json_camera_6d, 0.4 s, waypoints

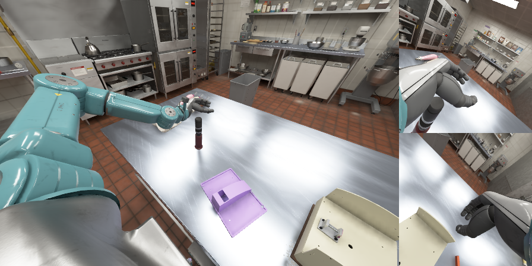R 538 155 314, 0 76 65, 66 -49 57, 25, tips 15 27 124, 21 67 125, 4 67 125. L 47 -122 627, 94 8 32, 20 66 -73, 45, tips 15 -17 124, 21 -77 125, 4 -77 125. Base. Head 41 40. Camera 566, 0 -76 -65
{"right": {"position": [0.538, 0.155, 0.314], "rotation": [-0.753, -0.422, 0.504, 0.657, -0.489, 0.573], "gripper": 0.025, "thumb": [0.015, 0.027, 0.124], "index": [0.021, 0.067, 0.125], "middle": [0.004, 0.067, 0.125]}, "left": {"position": [0.047, -0.122, 0.627], "rotation": [0.268, -0.751, -0.603, 0.198, 0.656, -0.729], "gripper": 0.045, "thumb": [0.015, -0.017, 0.124], "index": [0.021, -0.077, 0.125], "middle": [0.004, -0.077, 0.125]}, "base": [0.000, 0.000, 0.000], "head": [0.711, 0.702]}

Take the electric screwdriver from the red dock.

{"right": {"position": [0.538, 0.154, 0.314], "rotation": [-0.754, -0.422, 0.504, 0.657, -0.490, 0.573], "gripper": 0.026, "thumb": [0.015, 0.027, 0.124], "index": [0.021, 0.067, 0.125], "middle": [0.004, 0.067, 0.126]}, "left": {"position": [0.049, -0.035, 0.703], "rotation": [0.317, -0.768, -0.557, 0.199, 0.628, -0.752], "gripper": 0.045, "thumb": [0.015, -0.017, 0.124], "index": [0.021, -0.077, 0.125], "middle": [0.004, -0.077, 0.125]}, "base": [0.000, 0.000, 0.000], "head": [0.709, 0.702]}
